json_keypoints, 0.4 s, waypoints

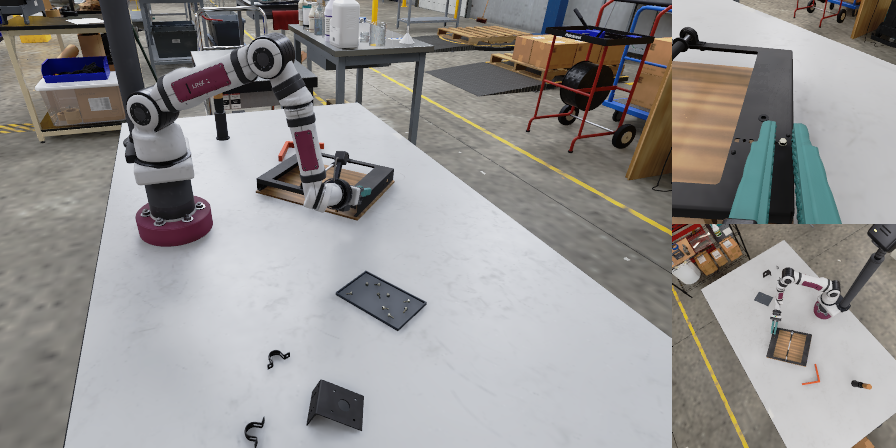R 458 -59 58, 68 63 -36, 68 -73 -1, 13. Camera 53 -998 575, 29 81 -52, 94 -33 1
{"arm": {"points": [376.1, -135.3, 101.3, 446.9, -47.0, 57.9, 469.4, -71.4, 57.7]}}

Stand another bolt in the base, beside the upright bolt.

{"arm": {"points": [377.1, -135.8, 106.2, 446.8, -47.1, 62.0, 469.5, -71.4, 61.6]}}
